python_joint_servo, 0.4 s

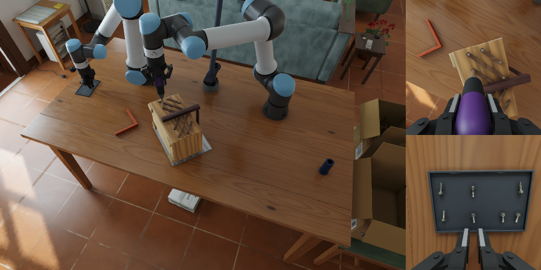R joints -73 -6 146 140 90 -168, 277 -680 47, -1 -1 -100, -100 -9 1, 11. L joints 44 19 65 84 90 74, 422 -108 368, 0 0 -100, -50 87 0, 35. Camera 1204 375 1169, -57 -20 -80, -34 94 0
right.servo_j([-1.272, -0.100, 2.540, 2.445, 1.579, -2.932])
right.gripper.move(0.011)
left.servo_j([0.761, 0.323, 1.141, 1.466, 1.577, 1.286])
left.gripper.move(0.035)

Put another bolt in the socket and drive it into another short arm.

left.servo_j([0.761, 0.323, 1.149, 1.474, 1.577, 1.286])
left.gripper.move(0.026)
